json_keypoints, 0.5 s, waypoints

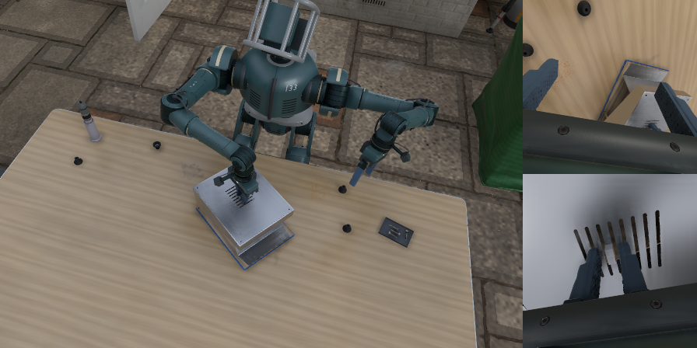R 480 -18 157, 0 0 -100, -63 -78 0, 21. L 376 357 273, 33 -18 -93, 80 -46 37, 110. Base. Camera 1210 154 1332, -58 -9 -81, -23 97 6
{"right": {"points": [480.1, -18.1, 276.6, 492.9, -1.9, 156.6, 466.9, -34.2, 156.6]}, "left": {"points": [336.4, 378.7, 384.6, 427.9, 326.7, 297.8, 323.3, 386.6, 249.0]}, "base": [0.0, 0.0, 0.000]}

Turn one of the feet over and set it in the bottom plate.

{"right": {"points": [480.0, -18.4, 291.4, 500.9, 8.0, 171.4, 458.7, -44.7, 171.5]}, "left": {"points": [340.5, 379.5, 374.0, 414.4, 338.1, 278.4, 343.5, 377.8, 246.3]}}
